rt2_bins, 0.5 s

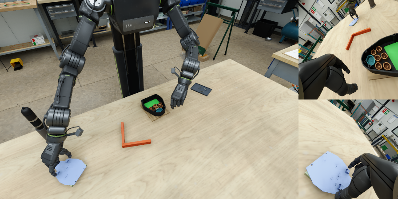R 570 -579 31, 2 -1 -100, 65 -76 2, 44, tips 13 0 105, 12 78 106, 5 36 62, -8 34 55, -18 33 50. L 558 -30 79, 0 0 -100, -49 87 0, 18, tips 13 -18 104, 12 -61 105, 5 -37 62, -8 -34 56, -18 -33 50. Base. Camera 948 -388 617, -63 34 -70, 49 87 -1

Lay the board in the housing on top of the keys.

0 128 127 124 127 129 127 117 128 128 128 128 127 128 128 128 128 128 128 128 128 128 128 128 128 128 128 128 128 199 128 128 128 128 128 128 128 128 128 128 128 128 128 128 128 128 128 128
